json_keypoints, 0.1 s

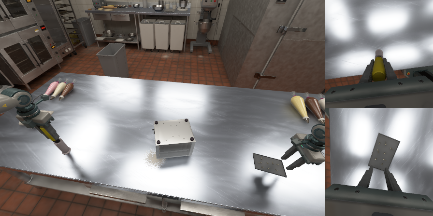R 554 -568 62, 0 0 -100, 100 4 0, 43. L 466 642 151, 0 0 -100, 0 -100 0, 33. Camera 136 14 758, 71 11 -69, 15 -99 0
{"right": {"points": [553.9, -567.5, 181.7, 522.5, -569.3, 61.6, 585.4, -566.6, 61.7]}, "left": {"points": [466.5, 642.1, 270.9, 466.2, 615.8, 150.9, 466.1, 668.3, 150.9]}}

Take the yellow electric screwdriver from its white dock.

{"right": {"points": [560.6, -552.3, 178.0, 536.0, -564.6, 58.0, 585.6, -540.9, 58.0]}, "left": {"points": [467.4, 641.6, 309.8, 467.2, 620.3, 189.8, 467.2, 662.9, 189.8]}}
